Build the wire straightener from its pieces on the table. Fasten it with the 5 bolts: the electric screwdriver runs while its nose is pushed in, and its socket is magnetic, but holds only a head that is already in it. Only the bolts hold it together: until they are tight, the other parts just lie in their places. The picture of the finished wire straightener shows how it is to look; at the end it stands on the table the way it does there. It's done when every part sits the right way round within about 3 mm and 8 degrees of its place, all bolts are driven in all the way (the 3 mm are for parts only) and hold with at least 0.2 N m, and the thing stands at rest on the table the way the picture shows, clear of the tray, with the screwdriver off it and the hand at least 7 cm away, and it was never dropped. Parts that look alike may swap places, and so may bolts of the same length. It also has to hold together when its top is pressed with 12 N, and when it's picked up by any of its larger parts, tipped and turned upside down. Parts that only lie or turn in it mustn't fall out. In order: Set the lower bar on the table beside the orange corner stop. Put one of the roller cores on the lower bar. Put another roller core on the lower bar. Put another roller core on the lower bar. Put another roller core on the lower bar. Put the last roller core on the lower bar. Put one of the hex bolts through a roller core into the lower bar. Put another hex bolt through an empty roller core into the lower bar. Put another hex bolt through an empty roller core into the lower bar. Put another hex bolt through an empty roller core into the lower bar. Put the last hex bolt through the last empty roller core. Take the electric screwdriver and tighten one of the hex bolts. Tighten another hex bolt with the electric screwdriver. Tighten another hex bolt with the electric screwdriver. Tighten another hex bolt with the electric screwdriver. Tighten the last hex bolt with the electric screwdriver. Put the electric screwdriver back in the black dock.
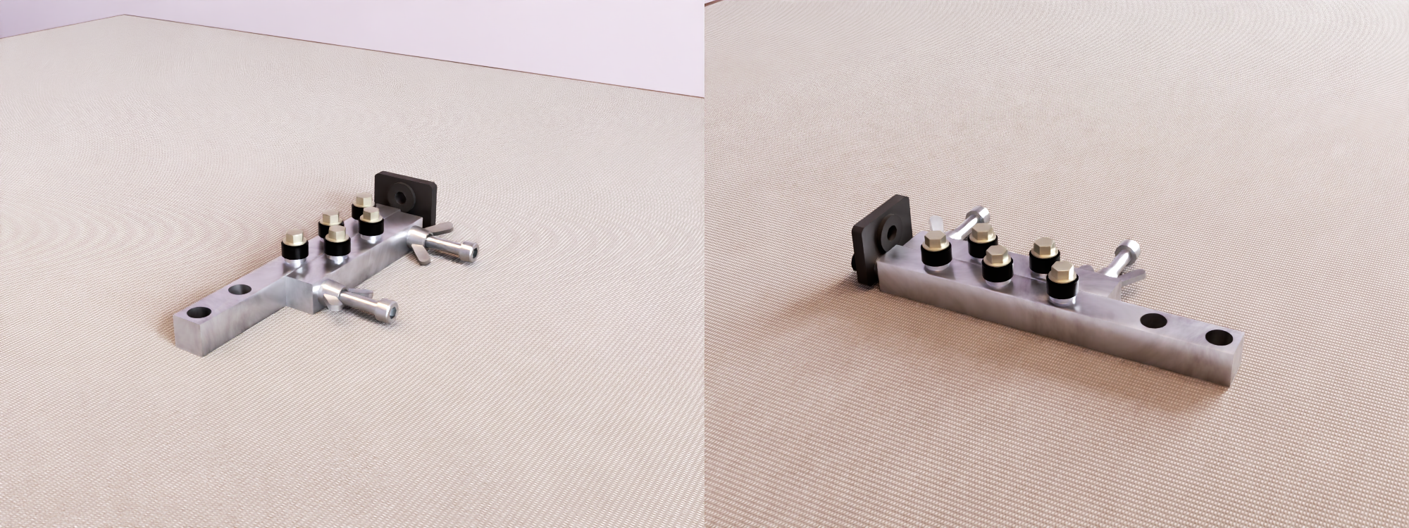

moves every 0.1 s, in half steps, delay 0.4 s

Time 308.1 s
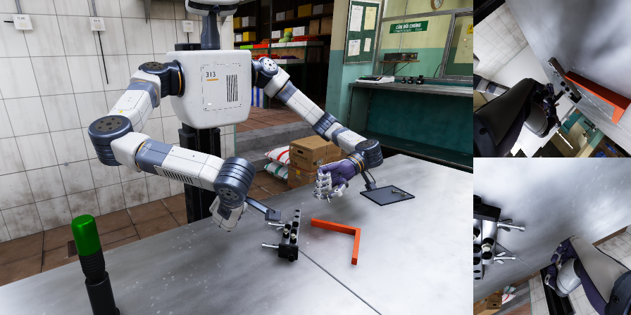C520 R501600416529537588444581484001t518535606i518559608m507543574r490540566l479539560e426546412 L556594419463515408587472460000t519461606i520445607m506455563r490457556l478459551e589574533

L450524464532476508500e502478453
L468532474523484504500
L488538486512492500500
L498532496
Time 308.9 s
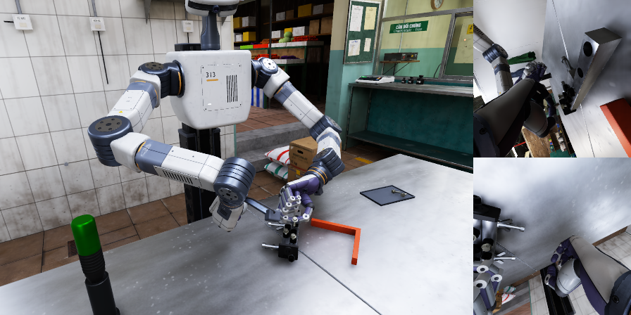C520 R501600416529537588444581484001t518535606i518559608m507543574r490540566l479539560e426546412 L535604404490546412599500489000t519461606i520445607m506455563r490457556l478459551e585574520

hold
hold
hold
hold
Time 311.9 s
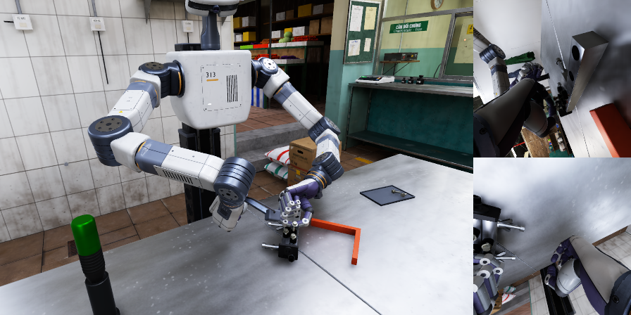C520 R501600416529537588444581484001t518535606i518559608m507543574r490540566l479539560e426546412 L535605404490546412599500489000t519461606i519446607m506455563r490457556l478459551e585574520

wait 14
L502500504
L504502507
L505504509
L502506508
L501504506
L502504504
L501504502
L498504501
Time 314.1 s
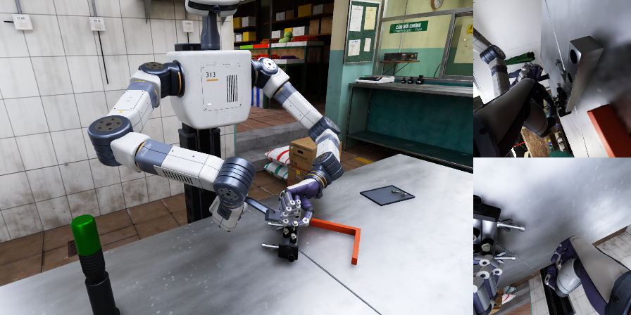C520 R501600416530537588444581484001t518535606i518559608m507543574r490540566l479539560e426546412 L536606405490546412599500489000t519461606i519446607m506455563r490457556l478459551e585574522

hold
L498504501
hold
hold
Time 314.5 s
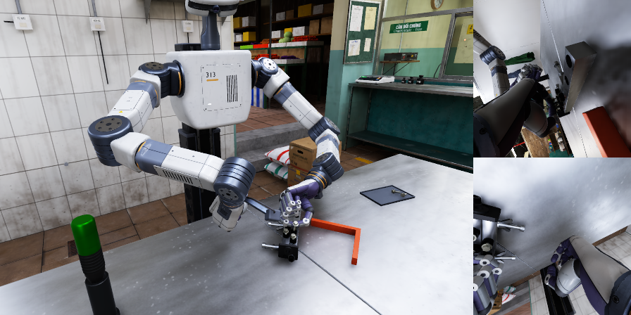C520 R501600416530537588444581484001t518535606i518559608m507543574r490540566l479539560e426546412 L536606406490546412599500489000t519461606i519446607m506455563r490457556l478459551e585574522

L500504500
L499504498
hold
L501502497498500501500
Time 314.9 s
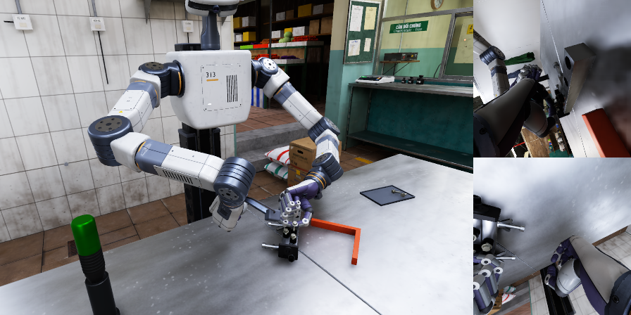C520 R501600416530537588444581484001t518535606i518559608m507543574r490540566l479539560e426546412 L536607406490546412599500489000t518461606i519446607m506455563r490457556l478459551e585575522

hold
L500500500496500500500
L500498500491500500500
L500498500488500500500
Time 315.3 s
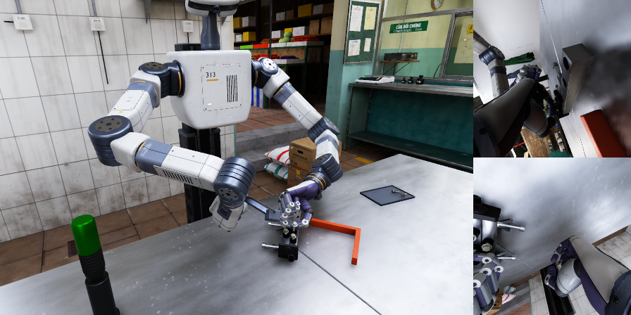C520 R501600416529537588444581484001t518535606i518559608m507543574r490540566l479539560e426546412 L536607406490546412599500489000t519461606i519446607m506455563r490457556l478459551e585575522

L501500502487500501500
L501502502488500502500
L501502502489500501500
L502502504
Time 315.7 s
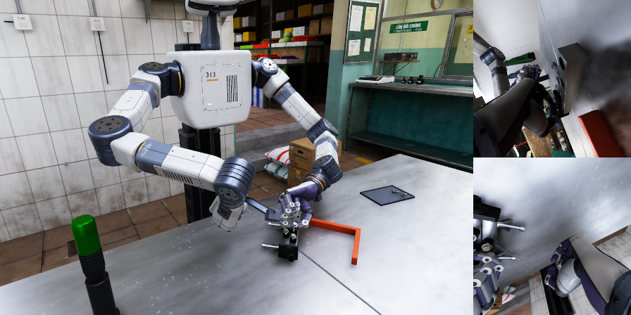C520 R501600416529537588444581484001t518535606i518559608m507543574r490540566l479539560e426546412 L536607406490542410599500489000t519461606i519446607m506455563r490457556l478459551e583577524

hold
L501500502498500501500
L501500502
hold
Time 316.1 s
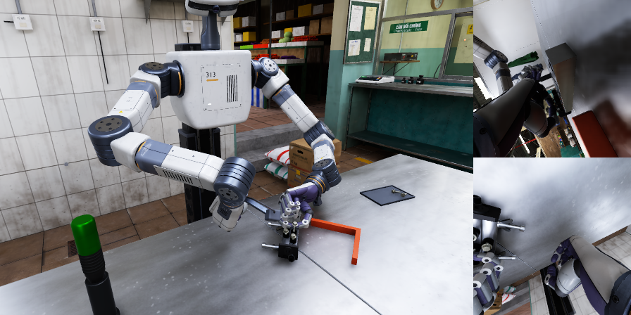C520 R501600416530537588444581484001t518535606i518559608m507543574r490540566l479539560e426546412 L536607406489534407599500488000t519461606i519446607m506455563r490457556l478459551e581580526

hold
hold
hold
hold
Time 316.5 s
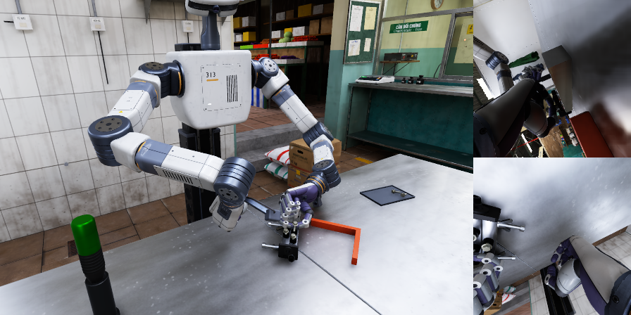C520 R501600416530537588444581484001t518535606i518559608m507543574r490540566l479539560e426546412 L536607407489533406599500488000t519461606i519446607m506455563r490457556l478459551e581580527

hold
hold
hold
hold
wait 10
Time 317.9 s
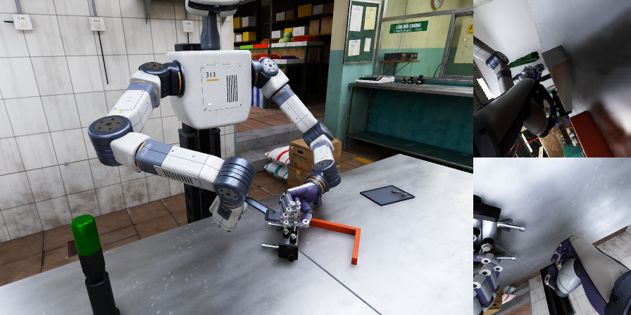C520 R501600416529537588444581484001t518535606i518559608m507543574r490540566l479539560e426546412 L536607407489533406599500488000t519461606i519446607m506455563r490457556l478459551e581580527

hold
Lt500496498
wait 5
Li501503498
L500502500t500497499m500501501r500500501l500500501
L500504500t499498499i500502498m500501502r500500502
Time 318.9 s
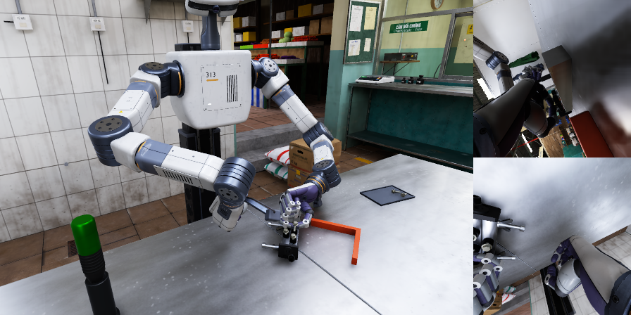C520 R501600416529537588444581484001t518535606i518559608m507543574r490540566l479539560e426546412 L536607407489533406599500488000t518461606i519446607m506455563r490457556l478459551e581580527

L498506501i500502499m500501503r500501502l500501502
L499504503m500501503r500501502l501501502
L499504503t500499499i500502499m500500503r500501502l501501502
Lm500500503r500501502
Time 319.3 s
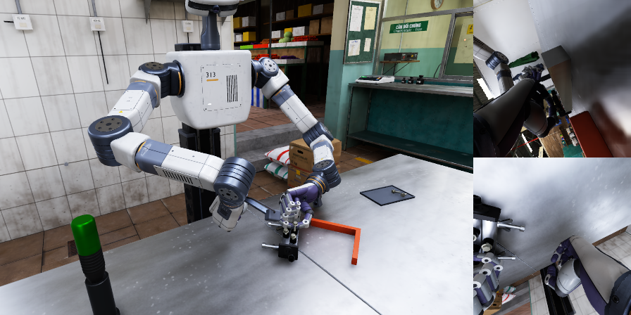C520 R501600416529537588444581484001t518535606i518559608m507543574r490540566l479539560e426546412 L536608407489533406599500488000t518461606i519445607m506455564r490457557l478458552e581581527

Lt500499500r500500502l500500502
Li500501499m500500502
Lr500500501
hold
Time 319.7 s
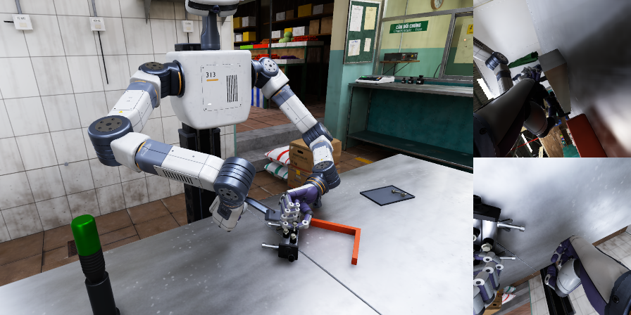C520 R501600416529537588444581484001t518535606i518559608m507543574r490540566l479539560e426546412 L536608407489533406599500488000t518461606i519445607m506456567r490459560l479460554e581581527

hold
Lm500500501r500500501
hold
Ll500501501
hold
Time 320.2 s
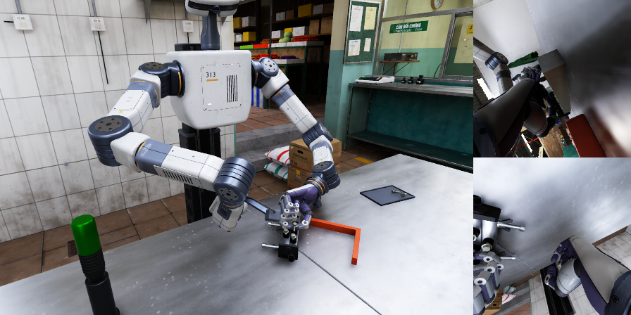C520 R501600416529537588444581484001t518535606i518559608m507543574r490540566l479539560e426546412 L536608407489533406599500488000t518461606i519445607m506456569r490459562l479460556e581581527

hold
hold
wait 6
Li500501500
hold
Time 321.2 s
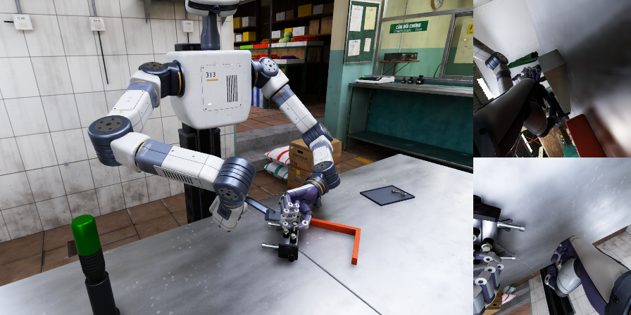C520 R501600416529537588444581484001t518535606i518559608m507543574r490540566l479539560e426546412 L536608407489533406599500488000t518461606i519445607m506456570r490459562l478461556e581581527

hold
hold
hold
hold
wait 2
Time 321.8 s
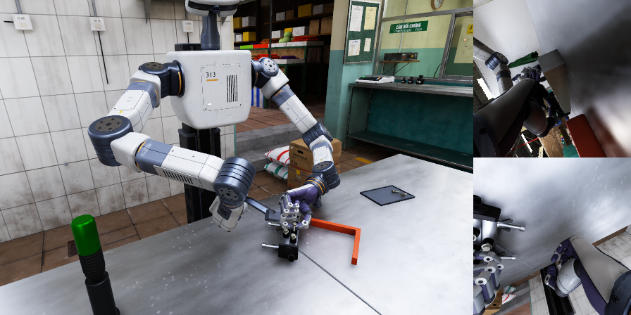C520 R501600416529537588444581484001t518535606i518559608m507543574r490540566l479539560e426546412 L536608407489533406599500488000t518461606i519445608m506456570r490459562l478461556e581581527

hold
hold
hold
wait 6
Li500501500
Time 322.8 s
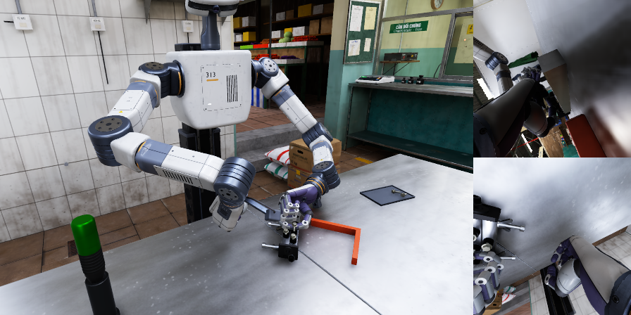C520 R501600416529537588444581484001t518535606i518559608m507543574r490540566l479539560e426546412 L536608407489533406599500488000t518461606i519445608m506456570r490459562l478461556e581581527

Lt500502500i500498500
Lt500503500i500497500
hold
Lt500502500r500500501
Lt500503500i499498500m500500502r500500502l500500502
hold
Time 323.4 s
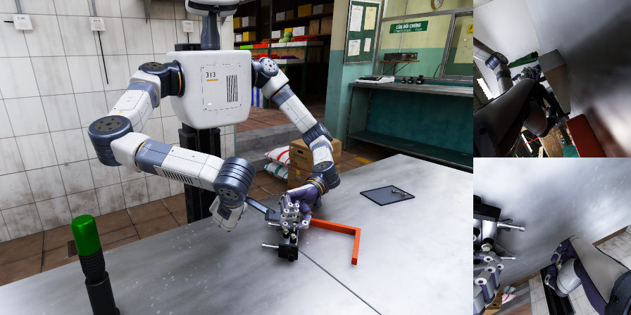C520 R501600416529537588444581484001t518535606i518559608m507543574r490540566l479539560e426546412 L536608407489533406599500488000t518462606i519443608m506456570r490459562l478461556e581581527

Lm500500502r500500502
Li500499500m500500502l501500501
Lt500505501i500495500m500500502r500501502l501500501
Lm500500502r500501501
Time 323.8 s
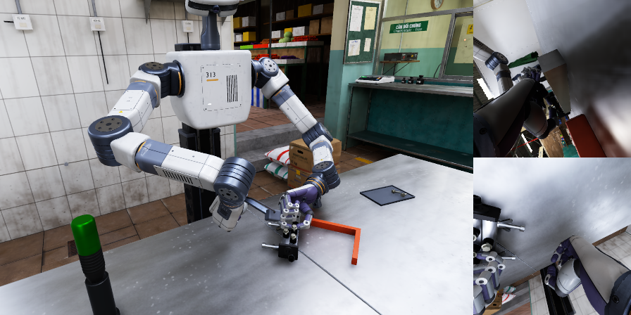C520 R501600416529537588444581484001t518535606i518559608m507543574r490540566l479539560e426546412 L536608407489533406599500488002t518466606i518441608m506456571r490459564l478461558e581581527

Lt500503500
hold
hold
hold
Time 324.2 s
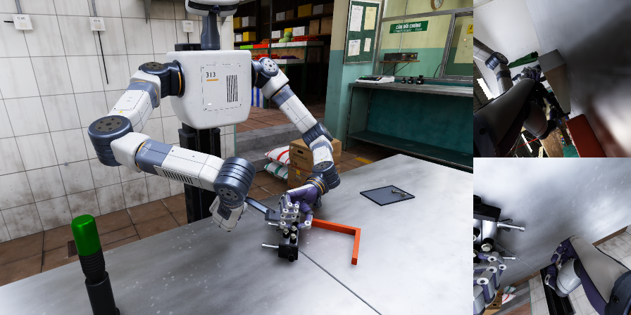C520 R501600416530537588444581484001t518535606i518559608m507543574r490540566l479539560e426546412 L536608407489533406599500488008t518470607i518436608m506456574r490460566l479461559e581581527

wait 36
L501480502
L504452503499500498500
L515440503495508487500
L531442503488518470500i500501500
L550452504486524458500
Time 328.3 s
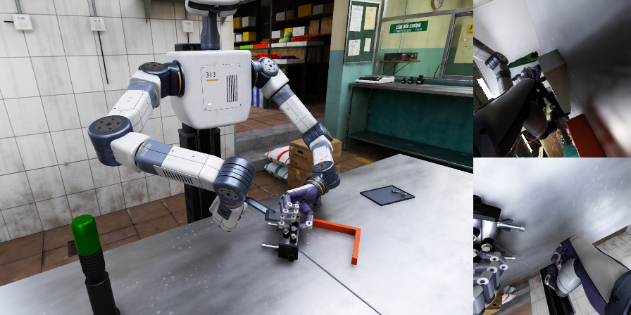C520 R501600416529537588444581484001t518535606i518559608m507543574r490540566l479539560e426546412 L536607407489533406599500488009t518470607i518435608m506456574r490460566l479461559e581580527

L563464506487526452500
L573474508492524452500
L581480506495524450500t500499500
L583486509499524448500
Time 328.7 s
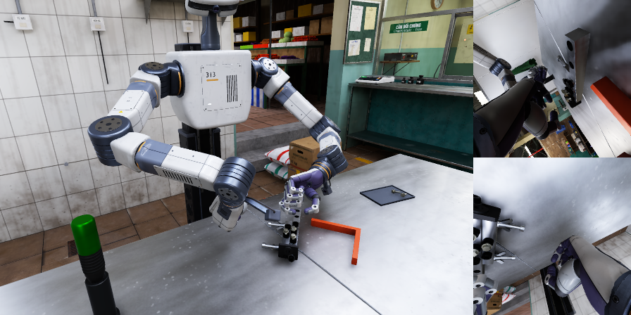C520 R501600416530537588444581484001t518535606i518559608m507543574r490540566l479539560e426546412 L542595408485529405596480479009t518470607i518436608m506456574r490460566l479461559e590572526

L584492515502524449500i500501500
L585498526507524450500
L587500534510524451500t500499500
L588502543514524451500
